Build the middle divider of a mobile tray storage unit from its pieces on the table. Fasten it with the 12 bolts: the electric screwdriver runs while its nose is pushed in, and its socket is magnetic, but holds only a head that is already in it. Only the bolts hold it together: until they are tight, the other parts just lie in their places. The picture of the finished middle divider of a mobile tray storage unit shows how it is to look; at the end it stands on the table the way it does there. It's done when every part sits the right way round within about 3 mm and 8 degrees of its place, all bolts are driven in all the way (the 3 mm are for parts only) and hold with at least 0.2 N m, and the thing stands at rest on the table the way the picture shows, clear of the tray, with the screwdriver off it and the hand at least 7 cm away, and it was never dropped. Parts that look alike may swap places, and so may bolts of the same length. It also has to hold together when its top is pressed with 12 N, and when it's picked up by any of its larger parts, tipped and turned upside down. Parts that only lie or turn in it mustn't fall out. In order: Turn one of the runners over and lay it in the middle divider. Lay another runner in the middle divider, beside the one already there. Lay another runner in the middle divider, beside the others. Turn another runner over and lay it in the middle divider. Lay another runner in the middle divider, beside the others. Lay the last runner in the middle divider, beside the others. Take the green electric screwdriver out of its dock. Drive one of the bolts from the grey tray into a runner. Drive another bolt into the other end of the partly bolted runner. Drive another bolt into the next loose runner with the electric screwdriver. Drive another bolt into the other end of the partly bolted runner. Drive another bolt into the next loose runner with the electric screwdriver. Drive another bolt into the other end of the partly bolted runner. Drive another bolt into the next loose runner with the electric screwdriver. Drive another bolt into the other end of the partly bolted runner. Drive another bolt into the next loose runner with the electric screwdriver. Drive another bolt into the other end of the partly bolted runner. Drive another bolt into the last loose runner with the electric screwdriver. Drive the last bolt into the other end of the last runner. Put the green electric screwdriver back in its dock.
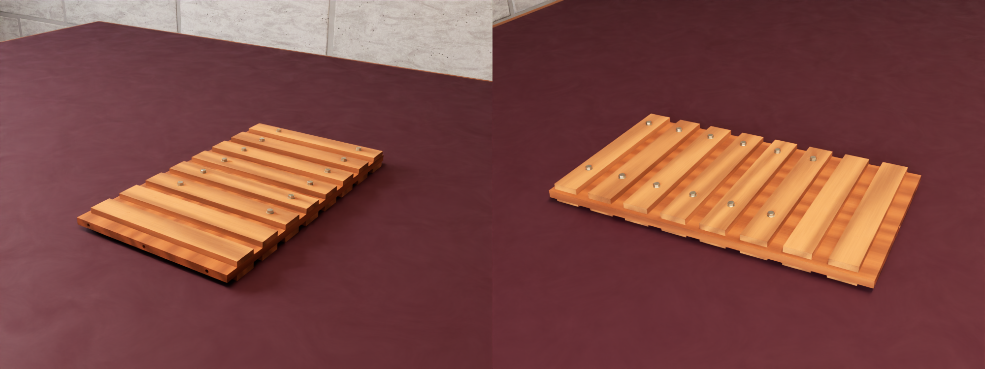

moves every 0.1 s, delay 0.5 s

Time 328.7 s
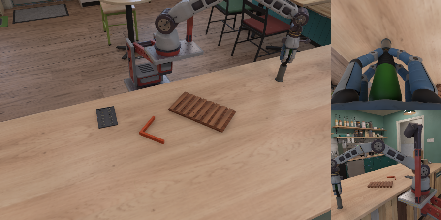C541 R675695582500600501486501401010t520487646i518514646m482514645r482487646e590606610

R500468501
R500473500
R500480499
R500485499
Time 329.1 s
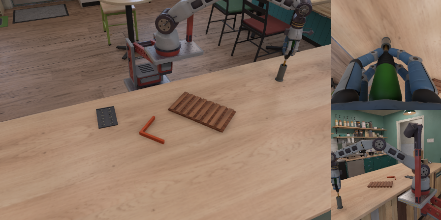C541 R675682582500600501486501401010t520488646i518514646m482514645r482487646e587602611

R500489500
R500491500
R500494500
hold
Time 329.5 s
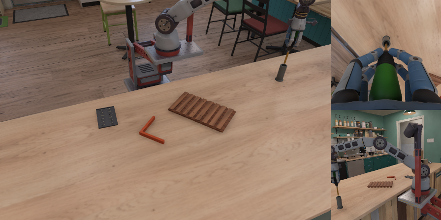C541 R675670582500600501487501401010t520488646i518514646m482514645r482487646e586600612

hold
hold
hold
hold
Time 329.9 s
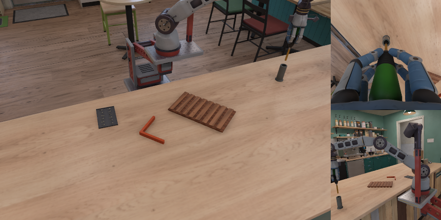C541 R675666582500600501487501401010t520488646i518514646m482514645r482487646e586600612

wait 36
B500498500
B500491500
B500479500
B500467500
B500457500
B499449500
B499441500
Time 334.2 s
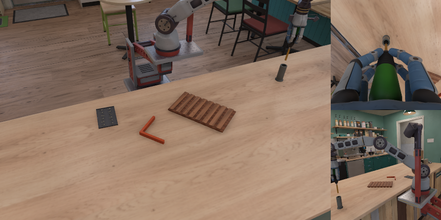C541 R675665581500600501487501401010t520488646i518514646m482514645r482487646e586600612

B500436500
B500433500
B500433500
B500434500
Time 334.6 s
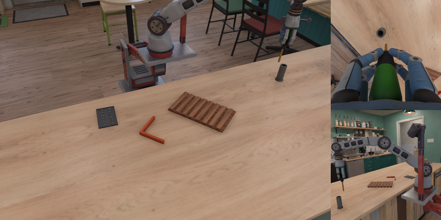C541 R661665576500600501487501401010t520488646i518514646m482514645r482487646e574600607

B499437500
B499442500
B500450500
B500459500
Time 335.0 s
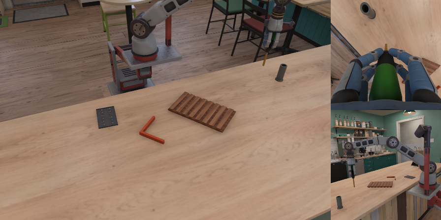C541 R636665566500600501487501401010t520488646i518514646m482514645r482487646e550600597

B500469500
B500479500
hold
hold
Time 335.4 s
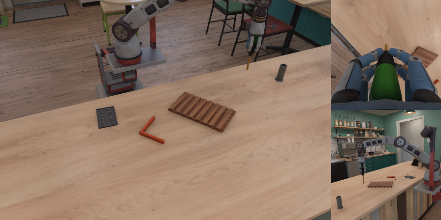C541 R611665556500600501487501401010t520488646i518514646m482514645r482487646e525600587

hold
hold
hold
hold
